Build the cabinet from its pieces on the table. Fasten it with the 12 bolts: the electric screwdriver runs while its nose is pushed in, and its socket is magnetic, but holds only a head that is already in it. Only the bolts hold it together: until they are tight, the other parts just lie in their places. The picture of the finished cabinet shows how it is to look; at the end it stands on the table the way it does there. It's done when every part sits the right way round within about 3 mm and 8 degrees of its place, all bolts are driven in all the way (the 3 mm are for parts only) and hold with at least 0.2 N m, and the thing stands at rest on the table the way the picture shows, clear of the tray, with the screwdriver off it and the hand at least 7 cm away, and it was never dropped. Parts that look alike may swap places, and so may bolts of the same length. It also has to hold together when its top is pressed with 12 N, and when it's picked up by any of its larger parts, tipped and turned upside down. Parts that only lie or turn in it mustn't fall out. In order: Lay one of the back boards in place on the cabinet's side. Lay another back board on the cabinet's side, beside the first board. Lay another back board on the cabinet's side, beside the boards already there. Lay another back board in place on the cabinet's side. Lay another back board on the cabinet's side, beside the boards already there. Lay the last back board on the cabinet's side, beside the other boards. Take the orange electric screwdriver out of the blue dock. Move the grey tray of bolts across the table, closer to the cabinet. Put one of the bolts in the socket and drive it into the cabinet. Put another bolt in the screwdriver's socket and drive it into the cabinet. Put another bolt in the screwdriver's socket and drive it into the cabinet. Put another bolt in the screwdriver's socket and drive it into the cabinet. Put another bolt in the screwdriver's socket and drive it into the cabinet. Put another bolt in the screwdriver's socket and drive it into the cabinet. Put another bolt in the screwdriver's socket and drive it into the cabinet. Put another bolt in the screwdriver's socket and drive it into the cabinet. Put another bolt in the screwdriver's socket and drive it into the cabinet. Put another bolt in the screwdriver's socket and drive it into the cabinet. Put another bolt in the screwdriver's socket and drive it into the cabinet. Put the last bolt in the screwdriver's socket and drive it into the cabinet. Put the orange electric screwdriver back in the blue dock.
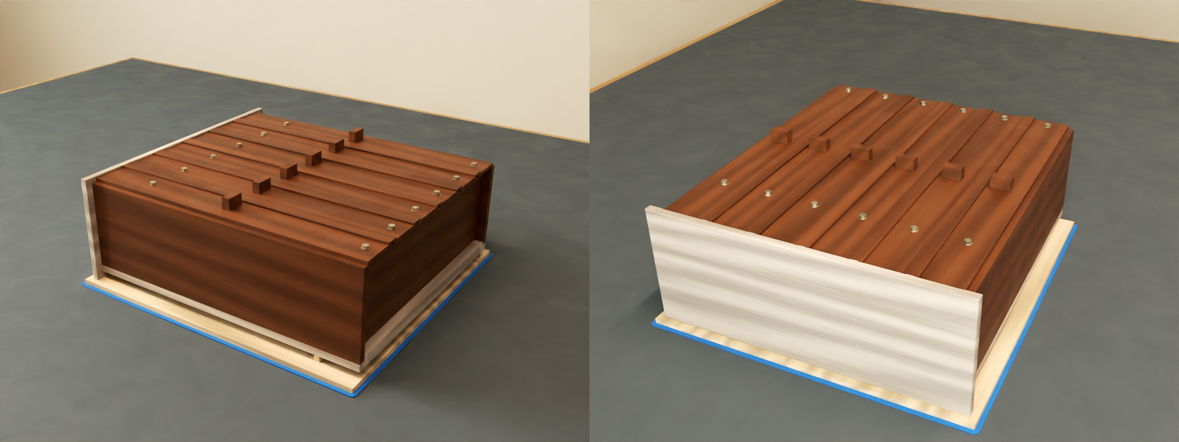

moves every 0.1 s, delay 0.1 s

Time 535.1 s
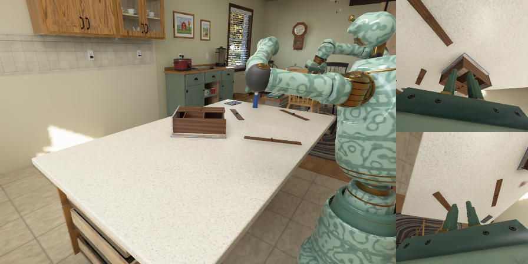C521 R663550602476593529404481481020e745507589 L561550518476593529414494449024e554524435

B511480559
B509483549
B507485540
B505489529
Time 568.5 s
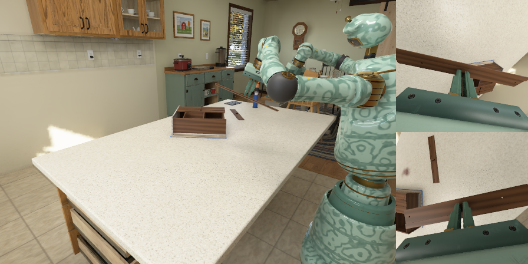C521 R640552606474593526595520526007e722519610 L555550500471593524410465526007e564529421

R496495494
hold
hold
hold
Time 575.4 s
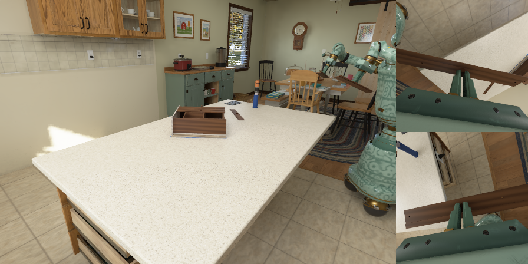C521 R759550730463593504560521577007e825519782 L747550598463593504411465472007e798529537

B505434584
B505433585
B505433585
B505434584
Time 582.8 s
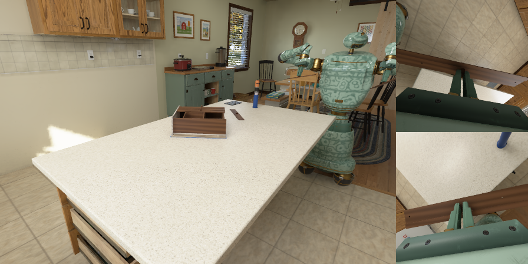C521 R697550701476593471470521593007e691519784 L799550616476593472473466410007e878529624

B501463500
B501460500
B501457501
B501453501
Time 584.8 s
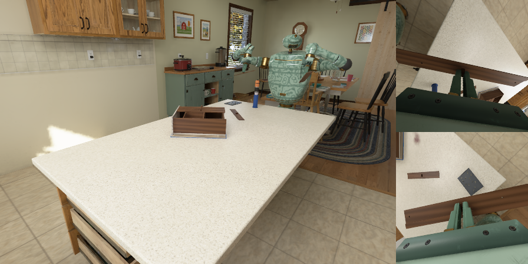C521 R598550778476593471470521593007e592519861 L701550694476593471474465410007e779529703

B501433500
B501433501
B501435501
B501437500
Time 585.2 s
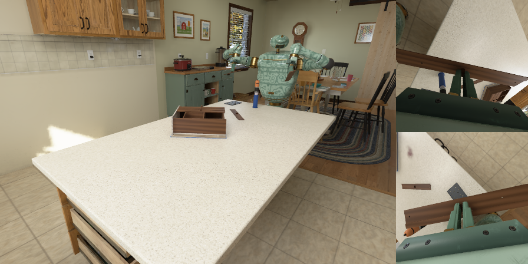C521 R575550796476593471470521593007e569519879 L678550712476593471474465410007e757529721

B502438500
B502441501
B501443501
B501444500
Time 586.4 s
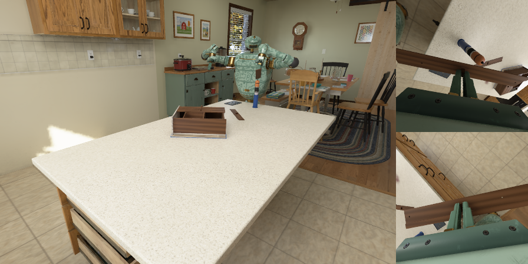C521 R525550834476593471469521593007e518519917 L628550751476593471474465410007e707529760

B500475500
B500479500
B500483500
B500488500
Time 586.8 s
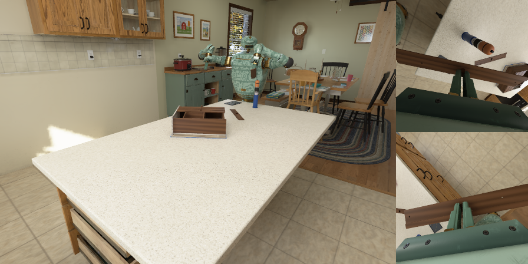C521 R517550840476593471469521593007e511519923 L620550757476593471474465410007e699529766

B500492500
B500495500
B500497502
B501495506
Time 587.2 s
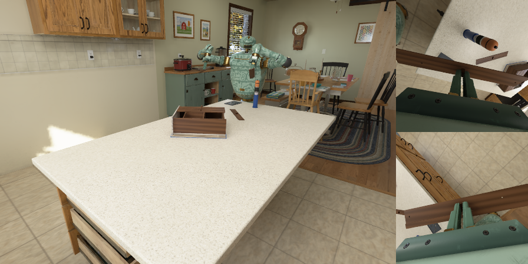C521 R515550842476593471469521593007e509519925 L619550758476593471474465410007e698529768

B501490513
B500484520
B500479526
B501474532
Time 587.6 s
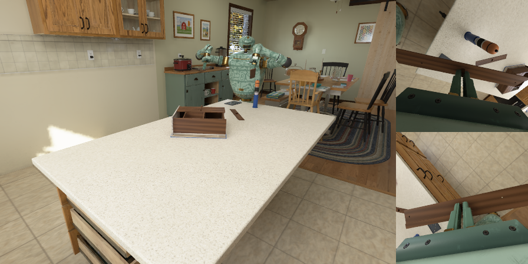C521 R514550838478593470464521591007e502519921 L622550761478593470479466408007e700529774

B501469539
B501464545
B502460550
B502455555
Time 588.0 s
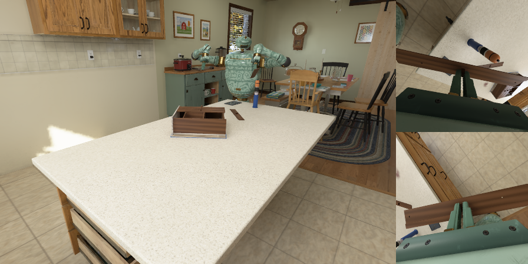C521 R511550830482593467452521585007e488519910 L628550767482593467492465407007e704529791

B502452560
B503448565
B504445569
B504442571
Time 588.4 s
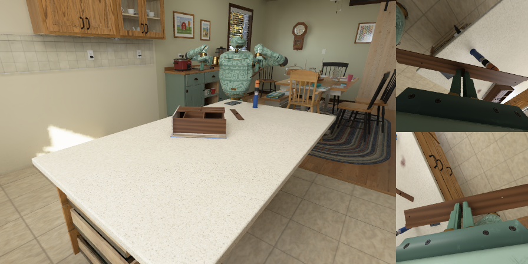C521 R508550817489593464437521574007e471519891 L635550778489593464510465407007e705529816

B504439575
B504438577
B505435581
B505435581
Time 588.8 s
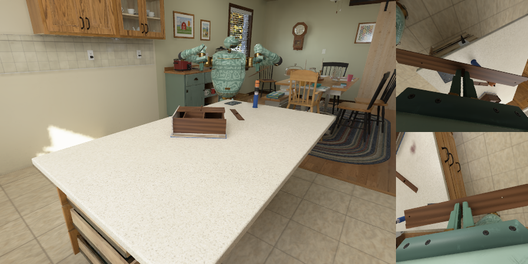C521 R509550801497593462421521558007e455519865 L641550793497593463531465412007e700529846

B505433582
B505434582
B505434582
B505433583
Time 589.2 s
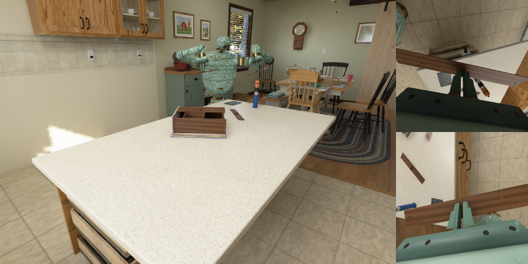C521 R513550785507593463409521536007e445519833 L643550810507593463552465422007e687529876

B504436580
B504437579
B504438576
B504441573
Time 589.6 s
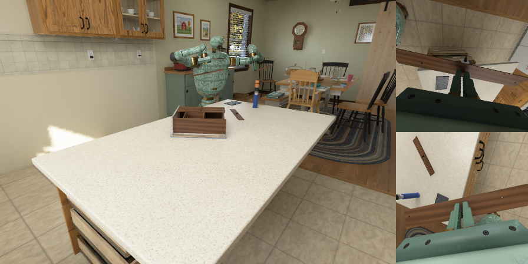C521 R521550771515593466403521514007e443519802 L641550826515593466569465437007e668529901

B504444570
B504446567
B503449563
B502453558
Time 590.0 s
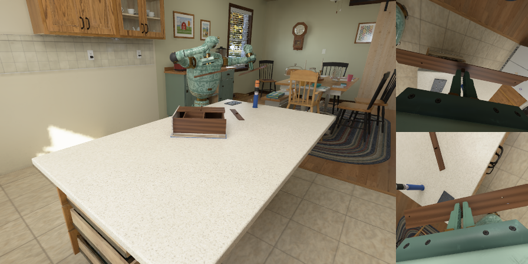C521 R530550760522593470402521494007e448519775 L637550839522593470581465452007e648529917

B502457552
B502462547
B501466542
B501471535
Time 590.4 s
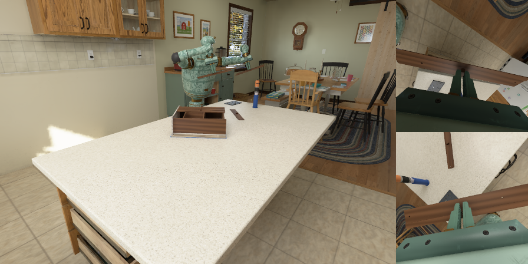C521 R538550754526593473404521480007e454519757 L632550847526593473587465464007e632529927

B501476530
B500482524
B500487517
B500492510
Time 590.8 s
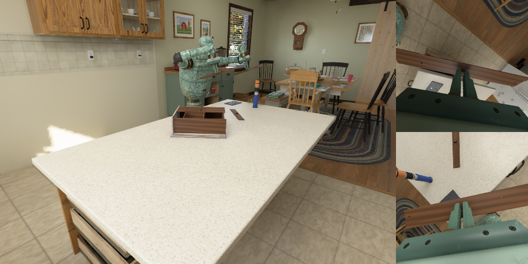C521 R542550752528593475406521473007e459519748 L629550852528593475589465471007e623529931

hold
hold
hold
hold
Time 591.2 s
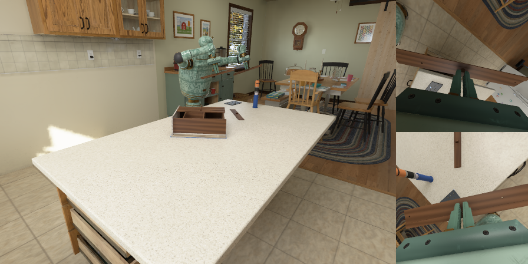C521 R542550751528593475406521472007e459519747 L629550852528593475589466471007e622529931

hold
hold
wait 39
B501497499
B503493499
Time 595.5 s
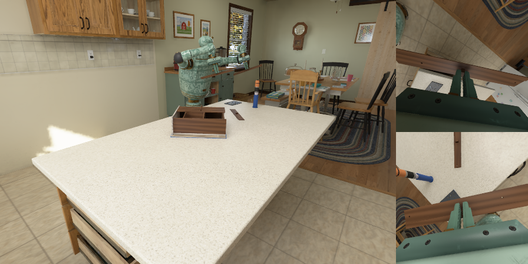C521 R542550751528593475406521472007e459519747 L629550852528593475589466471007e622529930

B505489498
B507485497
B509480496
B510476495
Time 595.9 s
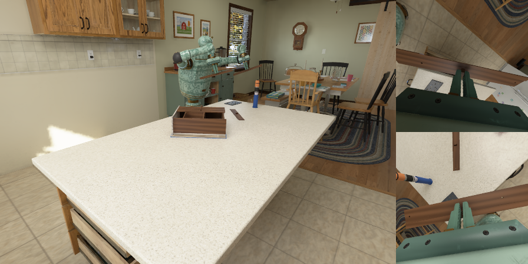C521 R540550745528593475406521473007e456519740 L627550845528593475589466471007e621529923

B512471494
B514467493
B516464492
B518461492
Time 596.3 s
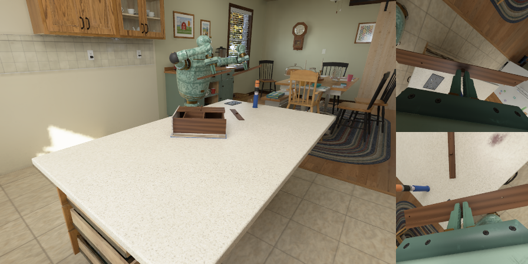C521 R533550731528593474406521474007e448519727 L622550829527593475589465469007e617529906

B519457492
B520454491
B521451490
B522449489
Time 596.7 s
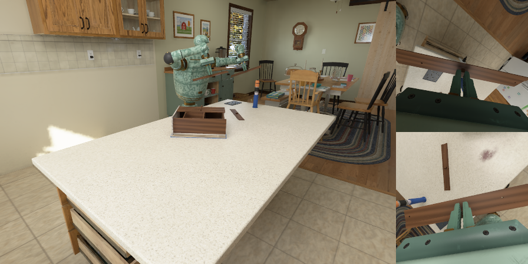C521 R522550710527593474405521477007e438519708 L614550806527593474588465467007e611529882

B523446489
B523445489
B524443488
B525442488
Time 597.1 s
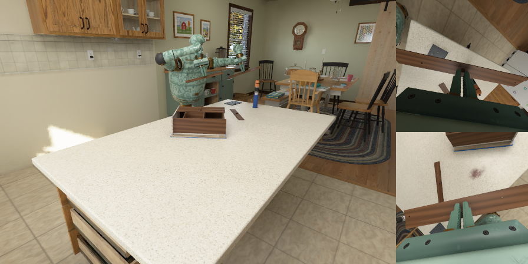C521 R509550684526593473404521480007e423519685 L604550777526593473587466464007e603529853

B525442488
B526441488
B526440487
B526440487
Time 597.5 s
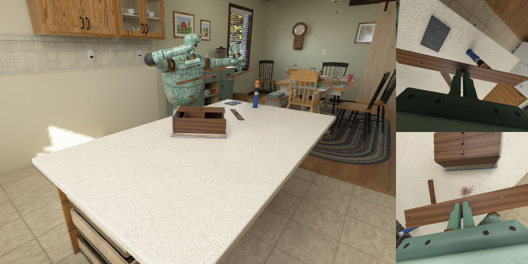C521 R493550657525593472404521484007e408519660 L591550747525593472585465461007e593529822

B525442488
B524443489
B524444489
B524445489
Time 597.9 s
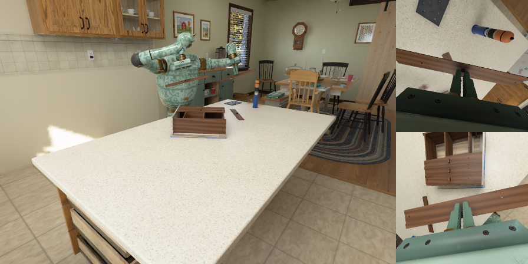C521 R476550631524593471403521487007e391519638 L578550717524593471584466458007e582529792

B523447489
B522450489
B520452490
B519455491
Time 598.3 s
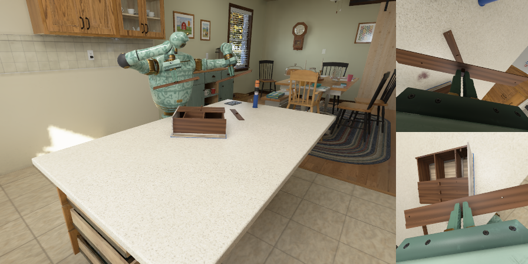C521 R460550608523593470403521490007e376519618 L565550690523593471582466455007e572529766

B518459491
B517462492
B515465493
B513469494
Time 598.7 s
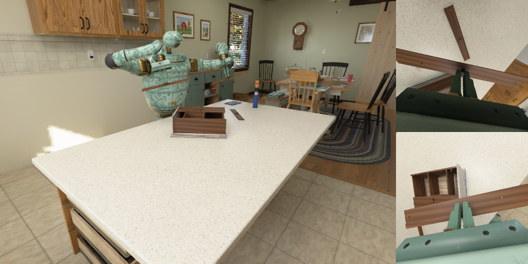C521 R448550590522593470403521493007e364519603 L554550670522593470581466453007e564529747

B512473495
B510477495
B508482496
B506486497
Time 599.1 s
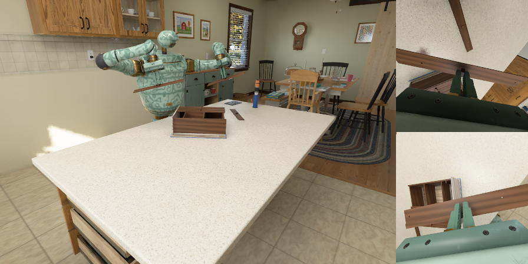C521 R439551579522593469402521495007e357519594 L547550657521593470580466451007e558529735

B504490498
B502495499
hold
hold
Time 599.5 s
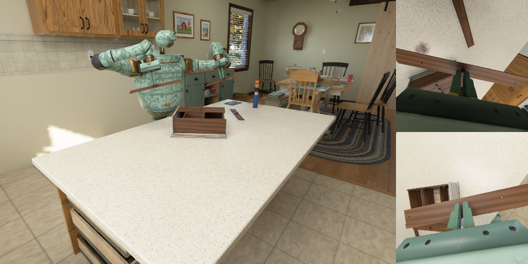C521 R436550576522593469402521495007e355519592 L544550653521593470580465451007e557529732

hold
hold
hold
hold
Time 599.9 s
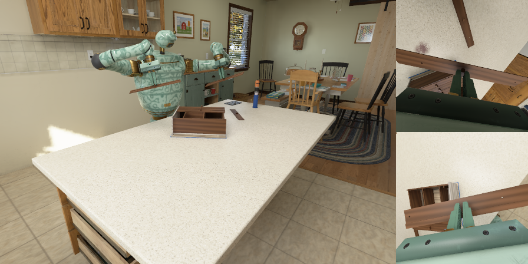C521 R437550576522593469402521495007e355519592 L545550654521593470580466451007e557529732

hold
hold
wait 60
R502500501
R506502502
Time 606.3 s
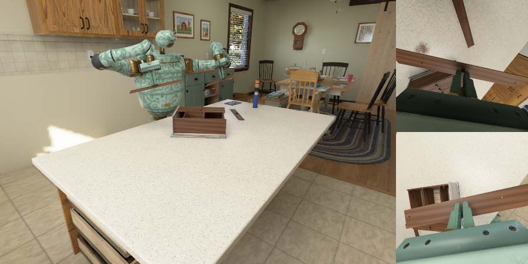C521 R437550576522593469402521495007e355519592 L545550654521593469580466451007e557529732

R514505503499501501500
R524510504498502503500
R534514506498502503500
R541517508498502503500
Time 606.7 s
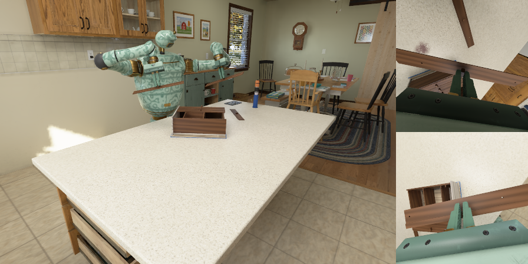C521 R445554578518593468402518496007e367518589 L545550654521593470580465451007e557529732

R544517508498502503500
R545517509498502504500
R546517509497502504500
R545518508497503503500
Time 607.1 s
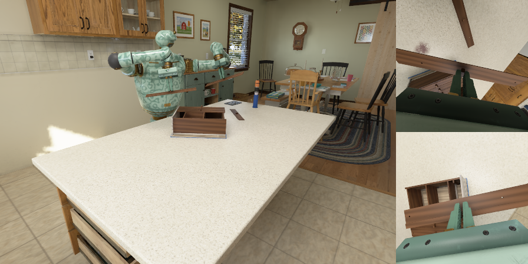C521 R464562581511593465401512499007e390518588 L545550654521593470580465451007e557529732

R544519507497503503500
R543518506497502503500
R544517507498502503500
R544517508498502503500
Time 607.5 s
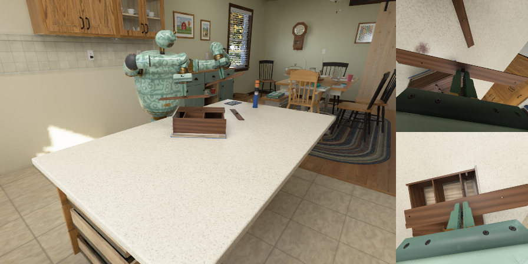C521 R483570583504592461400506503007e412520594 L545550654521593470580465451007e557529732

R542517507497502503500
R537518506497502503500
R530517505498501502500
R520517503498501501500
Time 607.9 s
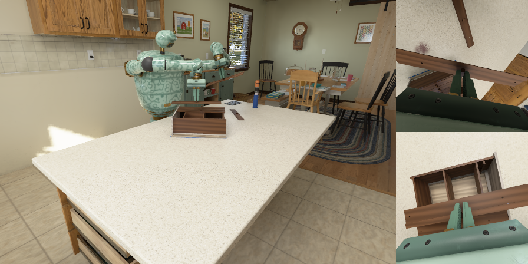C521 R501578586497591459400500507007e431525605 L545550654521593470580466451007e557529732

R511515502
R504511501
R500505500
R499502500
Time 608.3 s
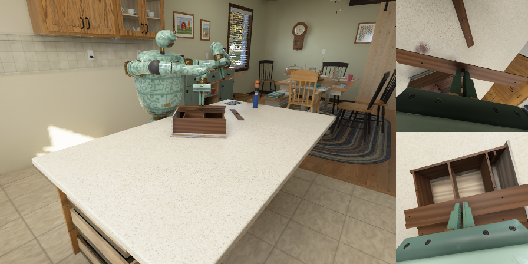C521 R505584587497590457400500507007e434529608 L545550654521593469580466451007e557529732

hold
hold
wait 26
R499500498
R499502494
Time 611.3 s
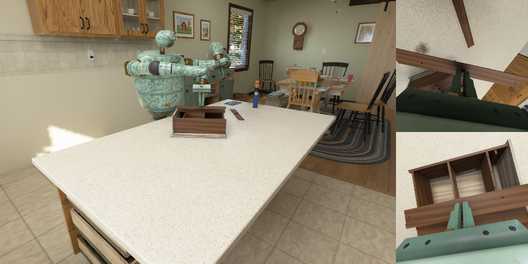C521 R505584587497590457400500507007e434529607 L545550654521593469580466451007e557529732

R499505489
R499507486
R499507486500500500500
R498508491
